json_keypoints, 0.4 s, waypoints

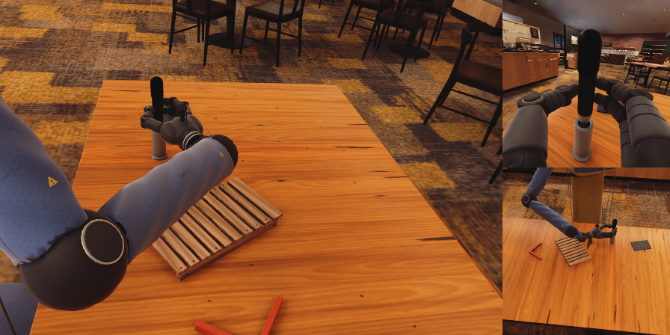R 600 3 162, -12 99 0, 99 12 0, 23, tips 0 -23 175, 15 23 177, -15 22 177. Base. Camera 274 -962 708, 46 67 -58, 86 -50 10
{"arm": {"points": [613.8, -115.7, 161.3, 578.2, 0.9, 161.5, 620.8, 6.0, 161.7], "thumb": [0.0, -22.9, 175.2], "index": [15.2, 22.5, 177.0], "middle": [-15.2, 22.4, 177.1]}, "base": [0.0, 0.0, 0.000]}

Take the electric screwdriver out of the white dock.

{"arm": {"points": [614.1, -116.5, 186.3, 585.8, 0.9, 186.5, 613.7, 4.3, 186.7], "thumb": [0.0, -3.4, 167.5], "index": [15.2, 8.1, 172.6], "middle": [-15.2, 6.8, 172.1]}}
